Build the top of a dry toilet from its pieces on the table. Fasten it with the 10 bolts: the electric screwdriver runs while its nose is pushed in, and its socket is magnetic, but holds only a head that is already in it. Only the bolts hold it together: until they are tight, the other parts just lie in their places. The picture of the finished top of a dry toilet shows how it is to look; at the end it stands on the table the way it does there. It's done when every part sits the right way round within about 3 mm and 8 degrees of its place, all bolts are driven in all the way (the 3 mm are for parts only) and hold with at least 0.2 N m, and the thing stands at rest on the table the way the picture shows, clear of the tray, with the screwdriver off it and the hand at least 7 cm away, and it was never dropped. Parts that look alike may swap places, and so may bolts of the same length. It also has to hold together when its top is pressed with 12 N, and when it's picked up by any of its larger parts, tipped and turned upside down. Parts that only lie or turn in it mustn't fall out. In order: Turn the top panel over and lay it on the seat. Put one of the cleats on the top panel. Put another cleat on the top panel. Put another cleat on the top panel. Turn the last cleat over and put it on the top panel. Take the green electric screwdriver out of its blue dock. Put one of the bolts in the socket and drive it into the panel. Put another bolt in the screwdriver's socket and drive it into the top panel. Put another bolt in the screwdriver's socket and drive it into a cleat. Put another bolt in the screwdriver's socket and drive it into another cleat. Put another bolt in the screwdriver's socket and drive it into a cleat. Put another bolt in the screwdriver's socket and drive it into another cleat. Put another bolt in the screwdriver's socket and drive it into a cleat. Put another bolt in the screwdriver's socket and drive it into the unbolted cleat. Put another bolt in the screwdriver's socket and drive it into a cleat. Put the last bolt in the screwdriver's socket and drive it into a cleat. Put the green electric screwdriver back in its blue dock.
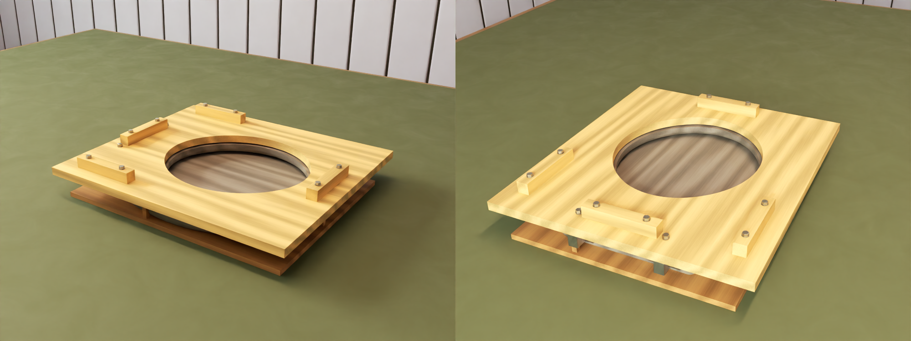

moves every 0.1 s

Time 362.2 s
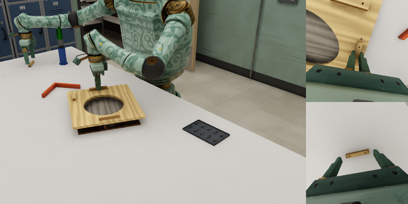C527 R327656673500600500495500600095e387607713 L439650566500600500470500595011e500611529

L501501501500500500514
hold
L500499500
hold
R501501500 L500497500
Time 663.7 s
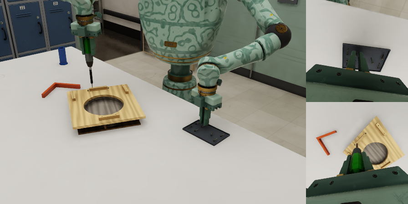C527 R433609564500600501596500473030e398551627 L548658506500600500562500421009e613580529

R500500500 L503503503500500500500
R500501500 L501504501
L500504500
R500500501 L500504500
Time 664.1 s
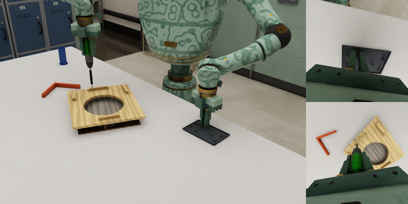C527 R433610564500600501596500473030e398551627 L549659506500600500562500421009e613581530

R500500501 L500504500
L500503500
R501501500 L500502501
R501502500
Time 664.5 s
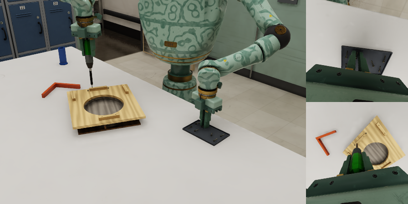C527 R433611564500600501596500473030e398551627 L549661506500600500562500421009e612581530

R500503501
R500503501
R500503500
R501502500
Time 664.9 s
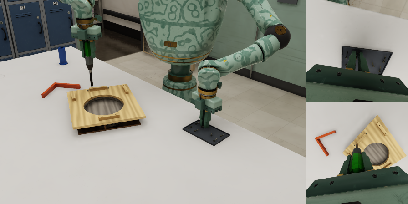C527 R433612564500600501596500473030e398552627 L549661506500600500562500421009e612581530

R501501500
R500500501
hold
L500500500
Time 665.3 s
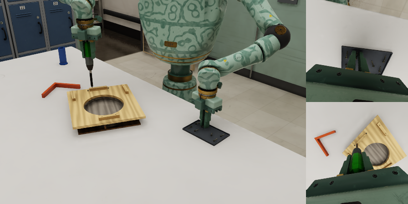C527 R433613564500600501596500473030e398552627 L549661506500600500562500421009e612581530

hold
hold
Le500504503
hold
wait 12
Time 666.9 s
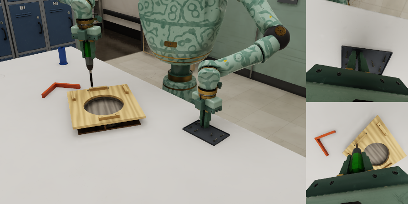C527 R433613564500600501596500473030e398552628 L549661506500600500562500421009e612582531

hold
hold
hold
hold
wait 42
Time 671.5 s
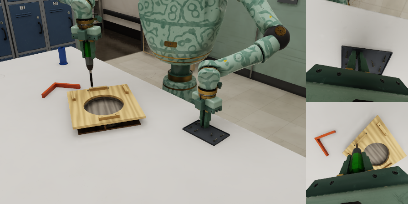C527 R433613564500600501596500473030e398552628 L549661506500600500562500421009e612582531

hold
hold
hold
L500500500500500500491
hold
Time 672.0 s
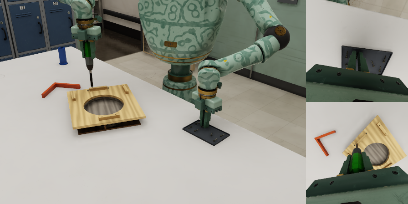C527 R433613564500600501596500473030e398552628 L549661506500600500562500421001e612582531

hold
hold
hold
R501500500 L501497500
L500493500
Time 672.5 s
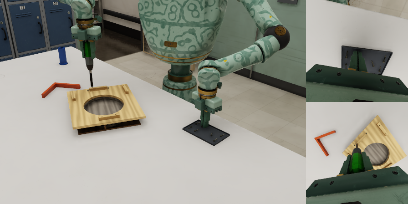C527 R433613564500600501596500473030e398552627 L549661506500600500562500421001e613582531

R501501500 L498487501499501501500
R500503500 L495482503499502502500
R500504500 L491480505497504505500
R500505500 L485481507496507508500
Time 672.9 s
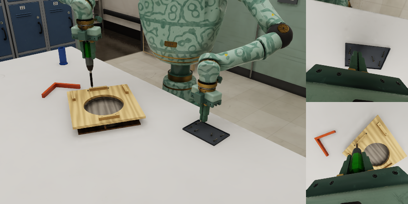C527 R433613564500600501596500473030e398553627 L547654507496600498559500419001e615580530

R500505501 L480487508494509510500
R500505501 L476492510493510511500
L475496511491510512500
R500504500 L475497511490510512500
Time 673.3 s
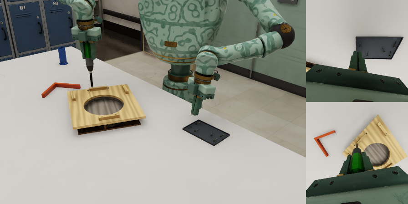C527 R433614564500600501596500473030e398553627 L538650511481598489548500412001e617581532

L475497511490511512500
L475496512490511512500
R500504500 L475495512490510512500
L475495512489510511500
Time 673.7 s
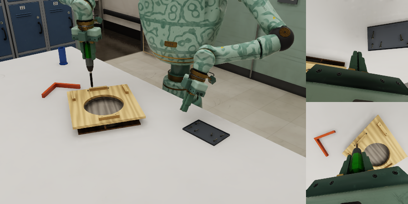C527 R433614564500600501596500473030e398553627 L529649516464592481536495407001e619585536

L476495512488510510500
R500504500 L477494512488509511500
L477493512488509511500
L477493512487508510500
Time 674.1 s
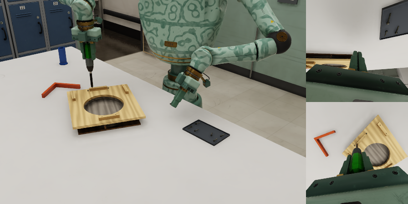C527 R433614564500600501596500473030e398553627 L518647521446579472523482404001e618589541

L477493513486508510500
R500504500 L478493512486508510500
L480493512487507509500
R500504501 L483493511488506508500
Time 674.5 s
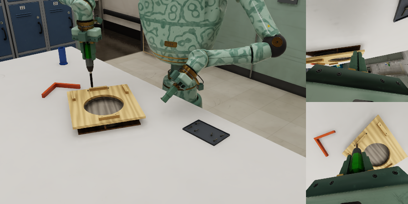C527 R433614564500600501596500473030e398553627 L509644526432565465516467407001e617595547

L487494509491504506500
L491496506494503504500
R500504500500500500500
hold
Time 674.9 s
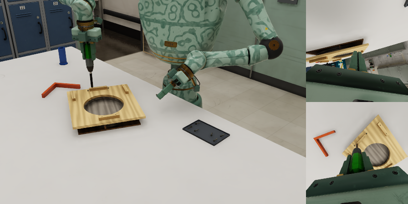C527 R433614564500600501596500473030e398553627 L505642529427557463514459410001e616598550

R500504500 L500500500500500500500
hold
hold
R500504500
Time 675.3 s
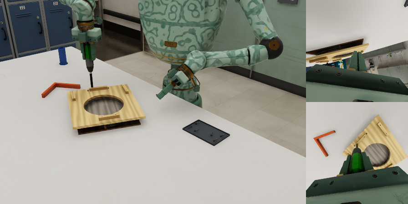C527 R433615564500600501596500473030e398553627 L505642529427557463514459410001e616598550

hold
R500504500
hold
hold
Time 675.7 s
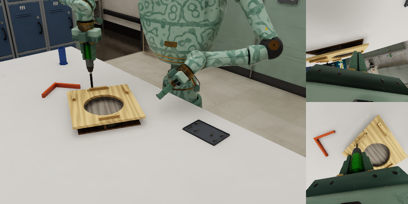C527 R433615564500600501596500473030e399553627 L505642529427557463514459410001e616598550

R500504500
hold
hold
R500504500
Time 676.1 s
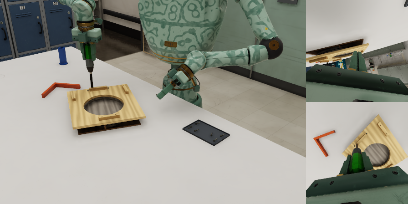C527 R433615564500600501596500474030e399553627 L505642529427557463514459410001e616598550

hold
R500504500
hold
hold
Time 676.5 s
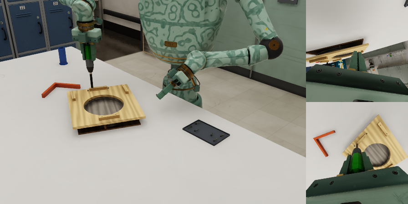C527 R433615564500600501596500474030e399553627 L505642529427557463514459410001e616598550

R500504501
hold
R500504500
R500504500
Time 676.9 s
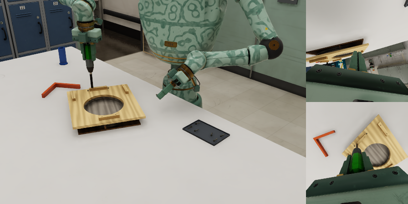C527 R433615564500600501596500474030e399554627 L505642529427557463514459410001e616598550

hold
R500504500
hold
hold
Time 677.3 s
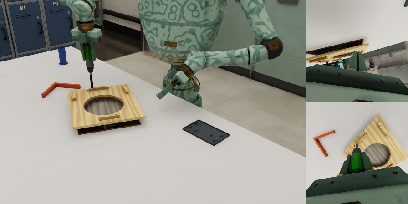C527 R433615564500600501596500474030e399554627 L505642529427557463514459410001e616598550

hold
hold
hold
hold
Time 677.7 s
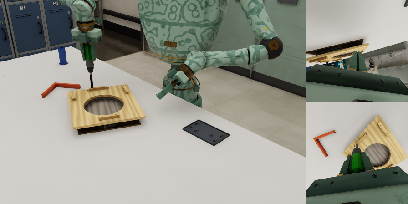C527 R433615564500600501596500474030e399554627 L505642529427557463514459410001e616598550

hold
hold
hold
hold
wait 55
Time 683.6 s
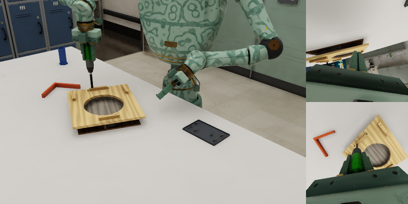C527 R433615564500600501596500474030e399554627 L505642529427557463514459410001e616598550

hold
R500503500
R500501500
R500498500
R500495500
R500491500
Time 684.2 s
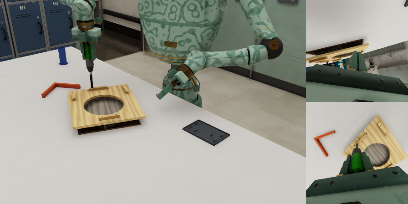C527 R433614564500600501596500473030e398553627 L505642529427557463514459410001e616598550

R500486500
R502480499
R507482497499500498500
R513486493497500495500
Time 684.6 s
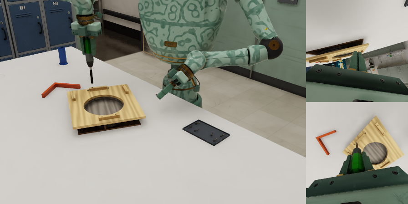C527 R434608564501600500596499473030e398550627 L505642529427557463514459410001e616598550

R522491488496500491500
R532496484495500488500
R539501481493500485500
R542502479492500484500
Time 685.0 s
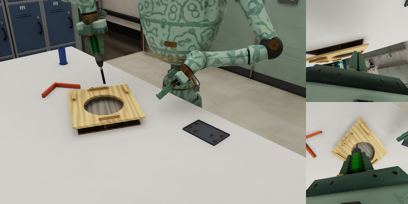C527 R444606558514599495595485474030e399553623 L505642529427557463514459410001e616598550

R542502479492500484500
R542501478492500483500
R542500479492500483500
R541499479492500483500
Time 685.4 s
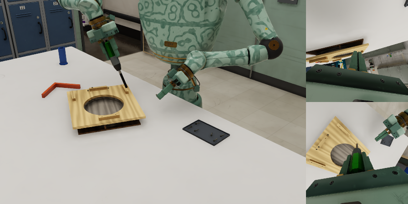C527 R463607548539590483588458477030e402560618 L505642529427557463514459410001e616598550

R540500480493500484500
R536503482494501486500
R529505485495501490500
R523506490496500493500
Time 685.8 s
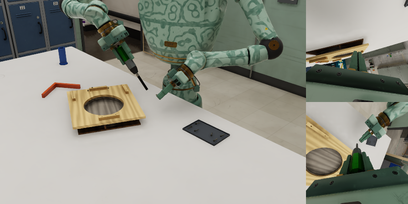C527 R477608541554580476579441481030e407568614 L505642529427557463514459410001e616598550

R515506494498500496500
R508506497
R504503499
R502501500
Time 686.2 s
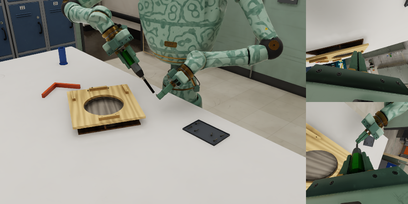C527 R482611538558577474576437482030e409572612 L505642529427557463514459410001e616598550

hold
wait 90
R500499501
R502500503
R504501504
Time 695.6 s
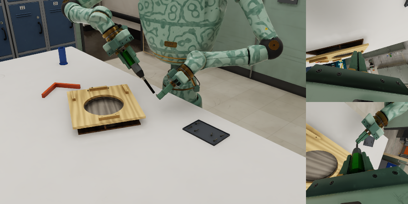C527 R482611538558577474576437482030e409572612 L505642529427557463514459410001e616598550

R504502503 L500499501
R503502500
R502502499
R502501499 L500499500
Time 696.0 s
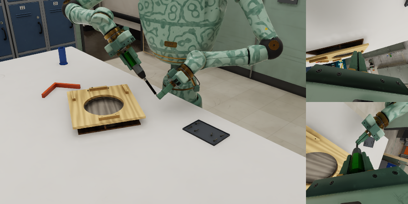C527 R484613539558577474576437482030e410573612 L505642529427557463514459410001e616598550

R502501500
hold
hold
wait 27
R502501500
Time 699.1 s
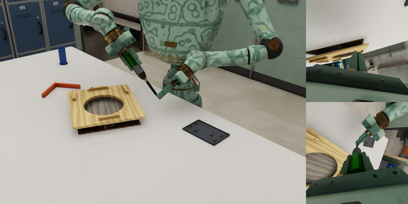C527 R484613539558577474576437482030e410573612 L505642529427557463514459410001e616598550

R503503499
R504504499
R504505499
R504504499
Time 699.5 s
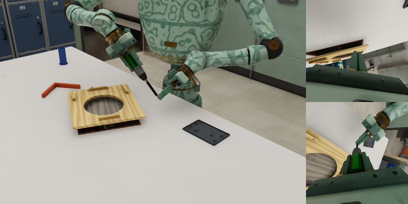C527 R485614538558577474576437482030e411574611 L506643529428558463514459410001e616597550

hold
R502501500
R501500501
R500499501
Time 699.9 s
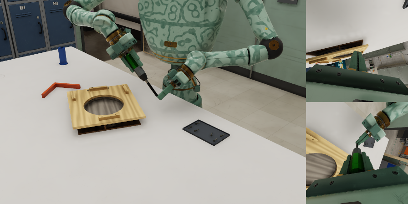C527 R485615538558577474576437482030e411574611 L506643529428558463514459410001e616597550

R499498501
R499498501
R500498501
R500498501
